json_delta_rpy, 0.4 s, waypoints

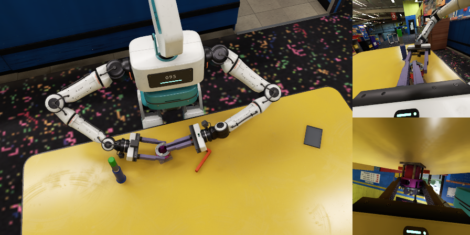R 367 -89 62, 21 95 -23, -98 21 0, 72. L 376 -57 103, 6 -98 -20, -100 -6 0, 11. Base. Camera 1045 -69 1379, -54 5 -84, 16 99 -5

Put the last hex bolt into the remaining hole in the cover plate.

{"right": {"position": {"x": 0.1, "y": 0.1, "z": 0.0}, "grip": 0.51}, "left": {"position": {"x": -0.3, "y": 0.4, "z": -4.1}, "rotation": {"roll": 0.1, "pitch": 0.0, "yaw": 0.0}, "grip": 0.00}, "base": {"forward": 0.0, "left": 0.1, "turn_left": 0.0}}
